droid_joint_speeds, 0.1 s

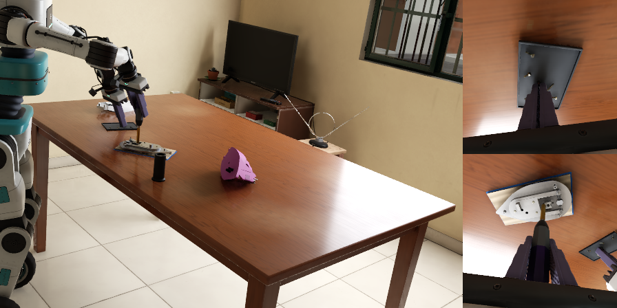R joints 82 27 -98 106 -118 60 -137, 490 5 152, 34 32 -88, -69 73 1, 29. L joints 53 54 -88 113 -144 76 -80, 434 285 19, 32 19 -93, -51 86 0, 2. Torso joints 406. Base. Camera 335 -2084 726, 24 92 -32, 97 -21 12

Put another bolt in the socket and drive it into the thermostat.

[0.00, 0.02, 0.00, 0.02, -0.01, 0.00, 0.01, 0.85, 0.00, 0.00, 0.00, 0.00, 0.00, 0.00, 0.00, 1.00, 0.000, 0.000, 0.000, 0.00]
